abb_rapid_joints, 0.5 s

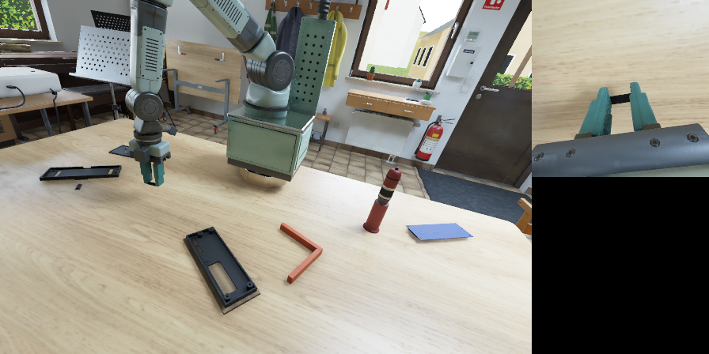R joints 34 48 1 123 -5 9 -36, 321 -243 59, -1 0 -100, -13 99 0, 28. Camera 804 249 458, -84 -25 -49, -35 93 12
MoveAbsJ [33.9,48.1,0.6,122.7,-5.4,9.4,-35.9], vmax, fine, tool0;
g_MoveTo 27.7;

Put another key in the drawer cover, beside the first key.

MoveAbsJ [17.1,44.4,-2.5,123.7,6.1,12.2,-18.6], vmax, fine, tool0;
g_MoveTo 24.9;
